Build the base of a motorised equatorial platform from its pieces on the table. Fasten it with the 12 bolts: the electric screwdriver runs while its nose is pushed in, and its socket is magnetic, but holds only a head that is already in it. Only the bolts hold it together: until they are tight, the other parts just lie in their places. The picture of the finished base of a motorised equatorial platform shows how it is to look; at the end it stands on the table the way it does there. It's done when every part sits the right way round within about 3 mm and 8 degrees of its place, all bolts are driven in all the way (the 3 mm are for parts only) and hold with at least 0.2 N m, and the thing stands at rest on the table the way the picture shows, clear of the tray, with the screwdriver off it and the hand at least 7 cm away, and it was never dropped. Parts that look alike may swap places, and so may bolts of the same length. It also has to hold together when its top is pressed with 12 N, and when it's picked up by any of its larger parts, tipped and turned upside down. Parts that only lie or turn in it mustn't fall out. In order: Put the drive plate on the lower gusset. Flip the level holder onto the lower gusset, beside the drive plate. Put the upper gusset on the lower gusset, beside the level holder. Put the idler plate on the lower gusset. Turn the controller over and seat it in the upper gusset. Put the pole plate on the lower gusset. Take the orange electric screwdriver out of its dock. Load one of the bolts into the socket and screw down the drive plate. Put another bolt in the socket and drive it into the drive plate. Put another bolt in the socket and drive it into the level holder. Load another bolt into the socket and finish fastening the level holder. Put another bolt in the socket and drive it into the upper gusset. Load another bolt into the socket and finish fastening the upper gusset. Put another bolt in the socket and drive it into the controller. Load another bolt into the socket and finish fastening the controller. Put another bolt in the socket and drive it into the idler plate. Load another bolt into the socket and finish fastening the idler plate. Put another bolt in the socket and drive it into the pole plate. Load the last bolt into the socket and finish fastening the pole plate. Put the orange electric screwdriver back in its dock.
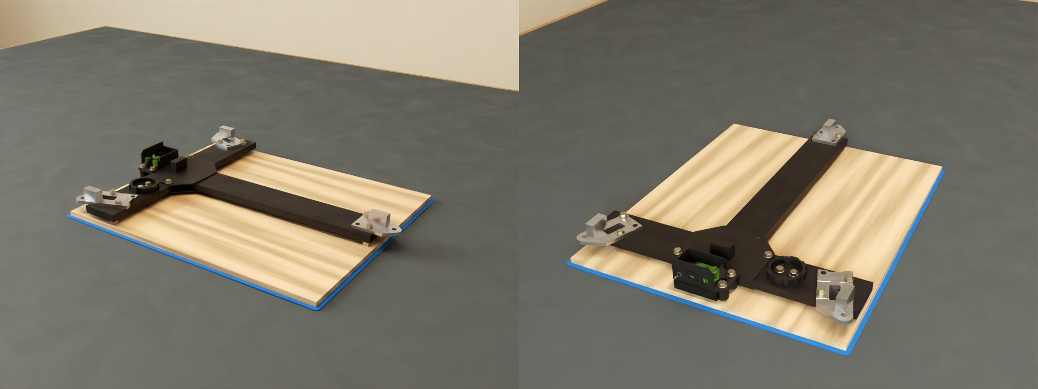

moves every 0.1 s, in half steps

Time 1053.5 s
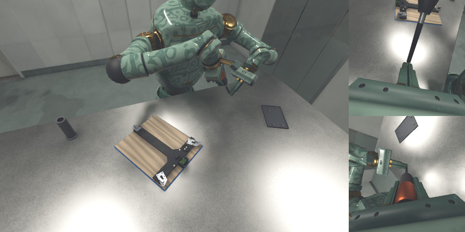C547 R550608403545581536473551419036e454582380 L566640417447573458438500578002e638629491

R504500501
R502502499 L498496501
R498502499
R497500503
hold
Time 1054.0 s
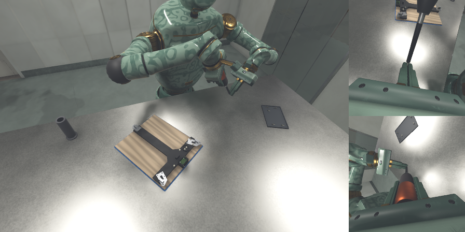C547 R550608403545581537473552419036e454583380 L566640416447573458438500578001e638629491

R500498506495490495500
R501500504487476489500
R502500501479462483500
R502500501473448476500 L498496501
R502500501470442473500
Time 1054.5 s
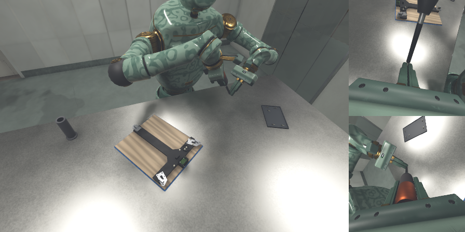C547 R550608403545582536503539408035e456586379 L566640417447573458438500578002e638629491

R502500501467440471500
R501498502467440471500e507520496
R500498500467440471500
R502498499468442473500
R502498501470444473500
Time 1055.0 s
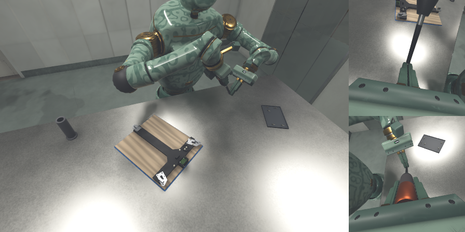C547 R549609403545582537560503420035e458592378 L566640416447573457437500578001e638629491

R501500502489478489500
R499500502513524509500
R499498504529550521500
R499496504532558527500
R501498502534558526500
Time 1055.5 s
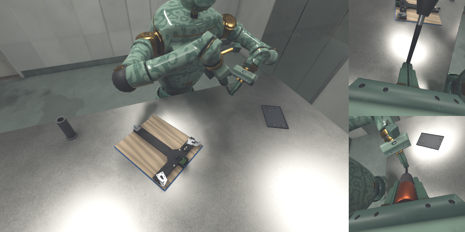C547 R549609403545581536543516411036e457590378 L566640417447573458438500578001e638629491

R501498502533558524500
R499498502521536515500
R499496502505510503500
R499496502498498499500
hold
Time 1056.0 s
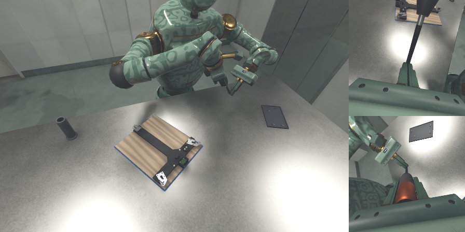C547 R550609403545581537515533407036e456587379 L566640416447573457438500578001e638629491

hold
hold
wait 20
L498500501500500500520
hold
hold
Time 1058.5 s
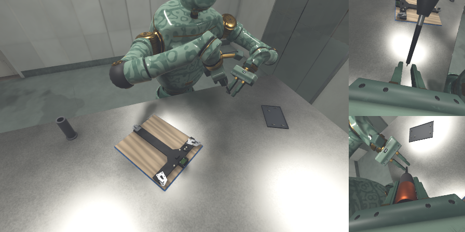C547 R550609403545581536516533407036e456587379 L565640416446573458438500578022e638629490

L501498502
hold
hold
hold
hold
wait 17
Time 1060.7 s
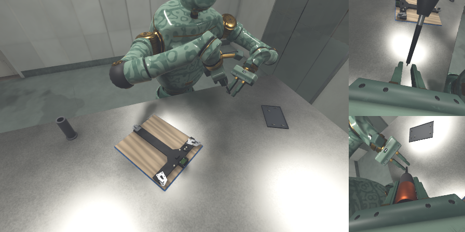C547 R550609403545581536516533407036e456587379 L566640416446573457438500578022e638629491

hold
hold
hold
hold
hold
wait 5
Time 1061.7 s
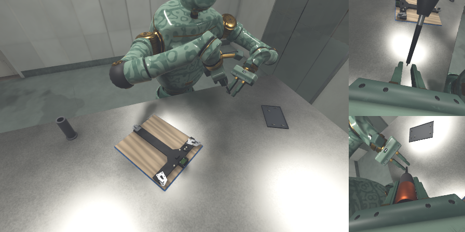C547 R550609403545581536516533407036e456587379 L566640416446573457438500578022e638629491

hold
hold
hold
hold
hold
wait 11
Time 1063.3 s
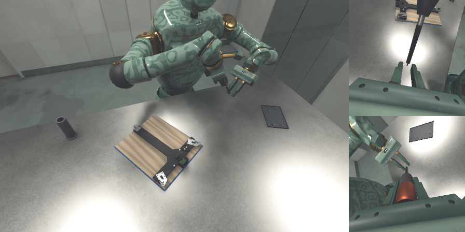C547 R550609403545581536516533407036e456587379 L566640416446573457438500578022e638629491

R498496501 L501498502
R492488494 L508490506499502498500
R485478481499500502500 L519484509501506496500
R471478460494502508500 L538488504503516487500
R461482438489502513500 L557496497503526479500
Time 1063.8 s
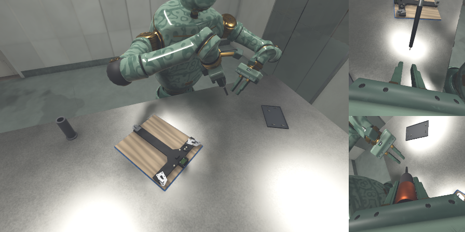C547 R545605397542584534514531406036e454585379 L572638417448577463445503583022e640625491

R455488425488502516500 L574504489504536470500
R452492422486502518500 L585512485507542465500
R449494418485504521500 L591518486509544462500e496468470
R449496416485504521500 L592520488508546461500
R449498416482502519500 L590522488506546461500
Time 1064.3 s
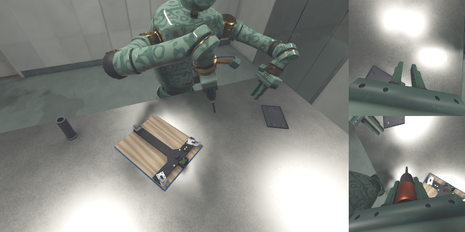C547 R532604374526594521507520402036e452579381 L597642414466593486486509599022e640616485

R447500417482502519500 L590526486506544461500
R447502419485504521500 L590528486506544461500
R450508422485504521500 L585530485506542461500
R450512422483502521500 L575536486506534467500
R451514424484502519500 L555540489504524476500
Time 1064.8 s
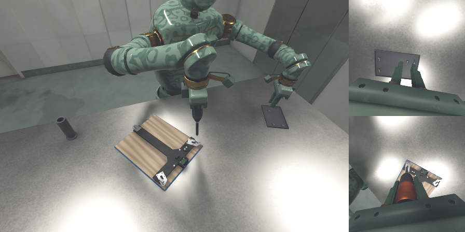C547 R518607352508599507502507400036e453576381 L620651410494600500525502597022e637613478

R457518431486502516500 L532538496502514485500
R464524443488502516500 L510532499500506492500
R478526464 L502518501
R490526486497500503500
R497516497
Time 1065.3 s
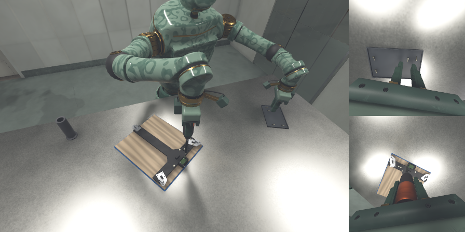C547 R511614341500600500500500400036e455579380 L623657410499600500529500596022e636618478

hold
hold
R499496502
hold
hold
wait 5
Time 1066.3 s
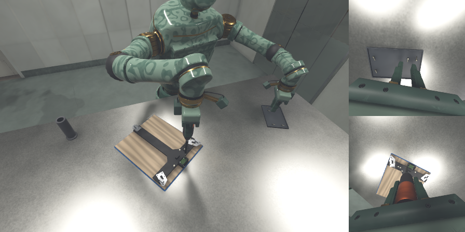C547 R511614341499600500500500400036e455580380 L623657410499600500529500596022e636618478

hold
hold
hold
hold
hold
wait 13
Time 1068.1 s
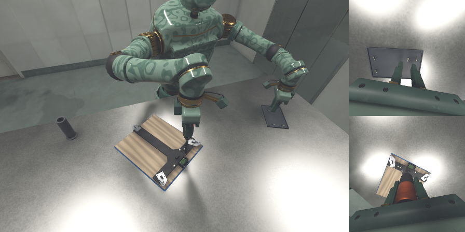C547 R511614341499600500500500400036e455580380 L623657410499600500529500596022e636618478

hold
hold
hold
hold
hold
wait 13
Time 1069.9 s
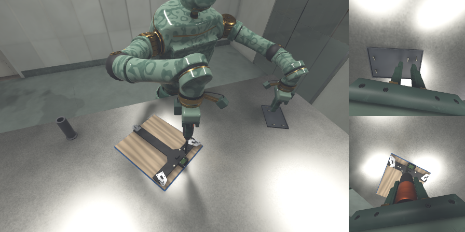C547 R511614341499600500500500400036e455580380 L623657410499600500529500596022e636618478

hold
hold
hold
hold
hold
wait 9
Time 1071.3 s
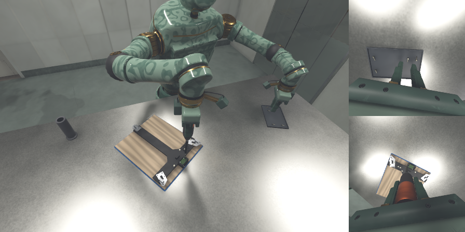C547 R511614341499600500500500400036e455580380 L623657410499600500529500596022e636618478

hold
hold
hold
hold
hold
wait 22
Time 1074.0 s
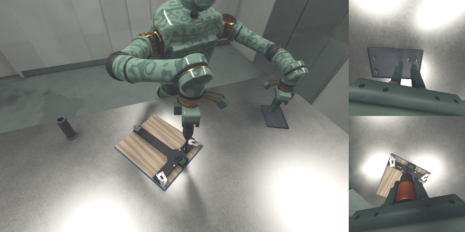C547 R511614341499600500500500400036e455580380 L623657410499600500529500596022e636618478

hold
hold
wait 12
L499498502500500500487
R498504501 L499502502500496500500
R496512499 L497506503500490500500
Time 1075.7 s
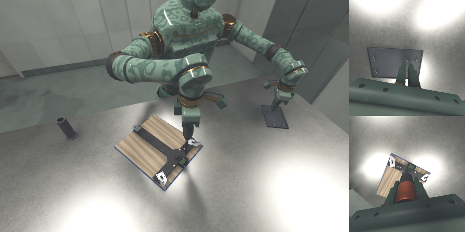C547 R511615341499600500500500400036e454580380 L622657410499600500528500596007e636618478

R496516499 L497510503500490500500
R496516501 L499512502498492501500
R496510501 L499514502
R498502501 L497514503500498500500
hold
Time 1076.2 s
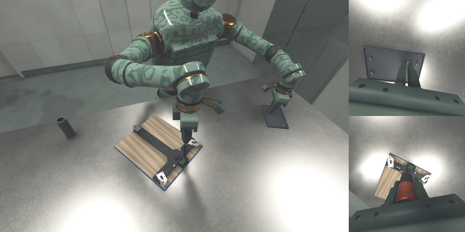C547 R510619340500600500500500400036e453583380 L622661410499600500522500598007e635620479

R499496502 L498502501500500500493
L500500500
R501498502
R502498499
R499498498
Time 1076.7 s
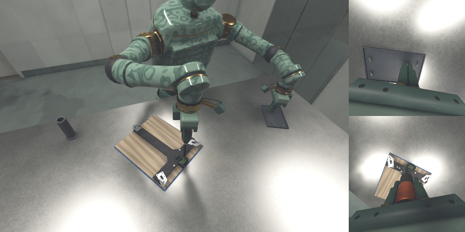C547 R510619340499600500500500400036e453583380 L622661410499600500522500598002e635620479

R498498501498500501500
R495498503
R497496505
R499498504
R503498503
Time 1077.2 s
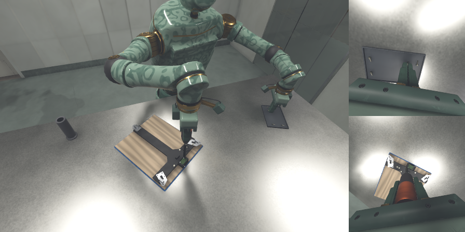C547 R510619341500600499500499400036e452583380 L622661410499600500522500598002e635620479

R504498501
R502496499
R498498501
hold
hold
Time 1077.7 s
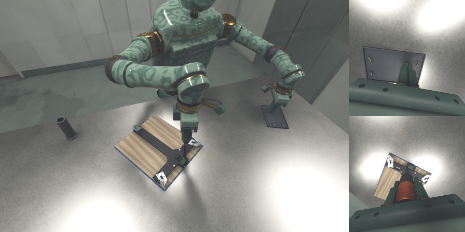C547 R510620341499600499500499400036e453583380 L622661410499600500522500598002e635620479

R499496502
hold
hold
hold
hold
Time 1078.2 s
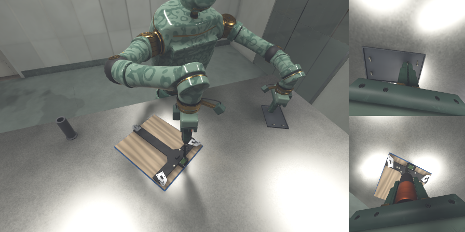C547 R510620341499600499500499400036e453583380 L622661410499600500522500598002e635620479

hold
hold
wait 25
R500498500 L499494502
R500504500 L497482503e499496498
R499508502 L488466503499496502500
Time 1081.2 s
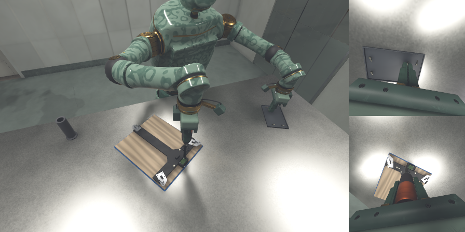C547 R510621341499600500500500400036e453584380 L622660410499600500522500598002e635620479

R499508502 L472454505498488509500
R498510501 L453454509496480518500
L430462510493470529500
L414468513493464535500
L410466514493462537500
